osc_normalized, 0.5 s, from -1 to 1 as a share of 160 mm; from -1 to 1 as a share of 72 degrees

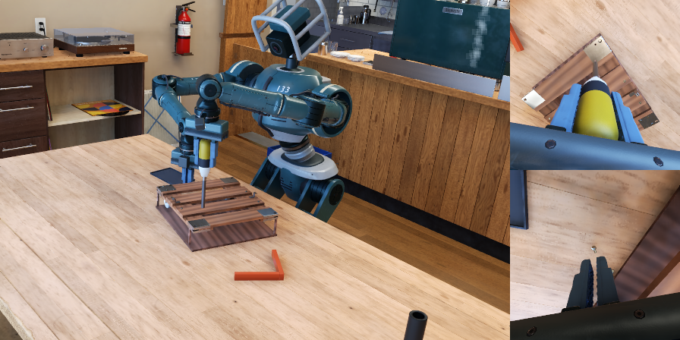R 426 -58 45, 1 0 -100, -45 89 0, 7. L 587 231 258, -1 0 -100, 43 -90 -1, 35. Base. Camera 1506 1363 803, -65 -66 -36, -73 68 8

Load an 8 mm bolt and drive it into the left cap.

[0.002, 0.002, 0.002, 0.000, 0.000, 0.000, 0.85, 0.000, 0.000, 0.000, 0.000, 0.000, 0.000, 1.00, 0.000, 0.000, 0.000]
